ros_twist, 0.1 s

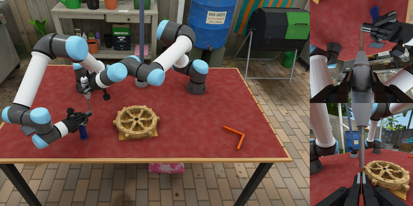R 509 -293 152, -77 63 -10, 63 77 0, 2. L 496 -269 322, -41 -65 -64, 85 -53 0, 37. Camera 1388 25 1001, -76 5 -65, 3 100 4

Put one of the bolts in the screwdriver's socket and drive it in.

right_twist: {linear: {x: 0.000, y: 0.000, z: 0.000}, angular: {x: 0.00, y: 0.00, z: 0.00}}
right_gripper: {position: 0.000}
left_twist: {linear: {x: -0.001, y: 0.010, z: -0.026}, angular: {x: 0.00, y: 0.00, z: 0.00}}
left_gripper: {position: 0.027}
